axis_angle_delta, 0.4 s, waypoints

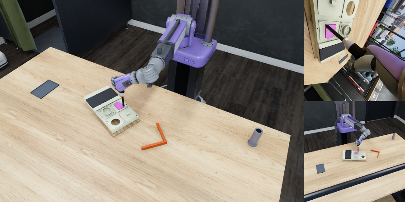R 665 -87 195, -35 -89 -29, 91 -24 -35, 0, tips 36 65 102, 19 31 74, 5 29 74, -8 26 70, -18 29 65. Base. Camera 1409 559 1021, -61 -35 -71, -50 87 1

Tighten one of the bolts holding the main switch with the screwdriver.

position: 0.0 0.0 -0.4; rotation: -0.83 0.55 -0.05 0.5; thumb: -0.2 0.4 -0.3; index: 0.0 0.0 -1.8; middle: 0.0 0.0 0.0; ring: 0.0 0.0 -0.1; little: 0.3 0.2 -0.2
base: 0.0 0.0 0.0
